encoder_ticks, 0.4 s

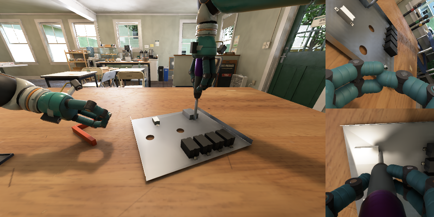R joints 99 42 -64 68 -95 94 25, 604 -127 146, 0 1 -100, -93 -36 0, 19, tips 0 -18 145, 12 17 145, -12 19 147. L joints 77 77 -88 100 1 39 -158, 465 140 88, 9 -93 -36, -59 -34 73, 0, tips 0 5 129, 12 -4 130, -12 -3 129. Torso joints 430. Base. Head 0 24. Camera 194 0 239, 91 0 -41, 0 -100 0
3176,2526,1319,2818,968,3117,2334,19,0,-18,145,12,17,145,-12,19,147,2925,2930,1042,3186,2055,2486,253,0,0,5,129,12,-4,130,-12,-3,129,430,0,0,2048,2048,2322

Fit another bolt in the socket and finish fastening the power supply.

3173,2527,1318,2821,966,3114,2340,4,0,13,128,12,-5,135,-12,-8,135,2906,2926,1076,3188,2044,2484,263,0,0,1,127,12,0,128,-12,-2,128,428,0,0,2048,2048,2323
